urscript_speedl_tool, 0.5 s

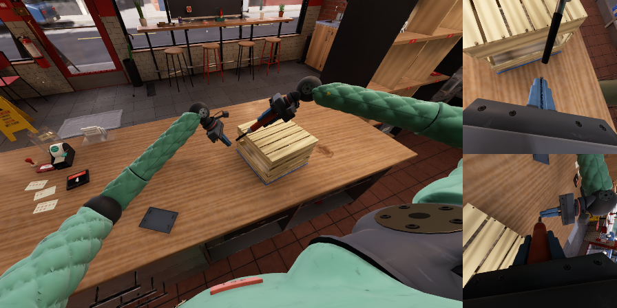R 136 425 596, -70 71 4, -71 -70 5, 30. L -16 560 604, 58 81 -4, -7 0 -100, 2. Base. Head -21 46. Camera 1522, 0 73 69, 100 0 0

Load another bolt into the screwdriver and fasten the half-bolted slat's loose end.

speedl(in_tool([0.001, 0.001, 0.005, -0.01, 0.00, 0.00]), a=5) # right
rq_move(205) # right
speedl(in_tool([0.004, -0.001, 0.001, 0.00, 0.01, 0.00]), a=5) # left
rq_move(254) # left
set_base([0.000, 0.000, 0.000])
set_head([0.00, 0.00])
